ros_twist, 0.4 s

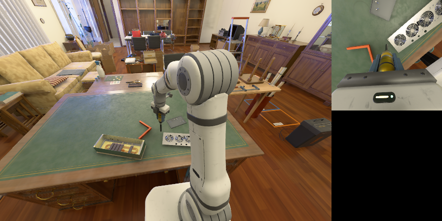R 517 112 186, 0 0 -100, -72 -69 0, 33. Base. Camera 7 140 709, 74 -9 -66, -12 -99 0

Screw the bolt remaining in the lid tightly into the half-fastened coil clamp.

twist: {linear: {x: -0.029, y: 0.180, z: 0.058}, angular: {x: 0.01, y: 0.00, z: 0.30}}
gripper: {position: 0.000}
cmd_vel: {linear: {x: 0.000, y: 0.000}, angular: {z: 0.000}}
